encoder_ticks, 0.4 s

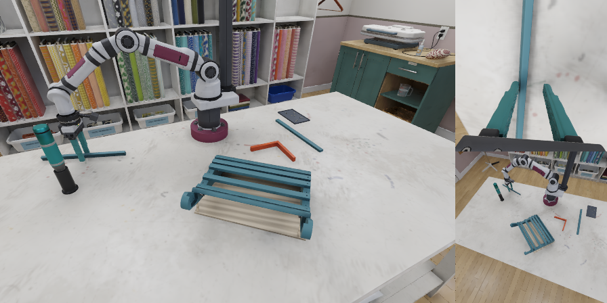R joints 90 60 68 -17 62 0, -2 -514 26, 0 0 -100, 95 -30 0, 40. Camera 926 -336 564, -75 35 -56, 42 91 0
3077,2727,2818,1860,2750,2053,40

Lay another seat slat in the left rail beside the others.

3066,2731,2804,1856,2762,2059,40
